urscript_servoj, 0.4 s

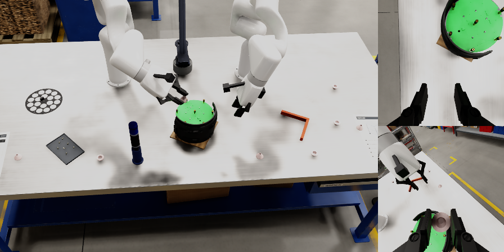R joints 47 -8 -27 126 69 42 -77, 529 -51 324, 26 81 -53, 81 -48 -33, 31. L joints 39 -3 -29 123 21 57 -92, 512 186 227, 3 -34 -94, -100 1 -3, 44. Camera 1558 -116 1337, -65 7 -75, 8 100 2
servoj([0.8236, -0.1400, -0.4748, 2.2060, 1.2031, 0.7412, -1.3426]) # right
rq_move(168) # right
servoj([0.6820, -0.0487, -0.5023, 2.1408, 0.3720, 0.9878, -1.6019]) # left
rq_move(129) # left

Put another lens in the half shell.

servoj([0.8412, -0.0828, -0.4168, 2.1363, 0.8829, 0.7577, -1.5308]) # right
rq_move(211) # right
servoj([0.7082, 0.1682, -0.5811, 2.0952, 0.2072, 0.8977, -1.6193]) # left
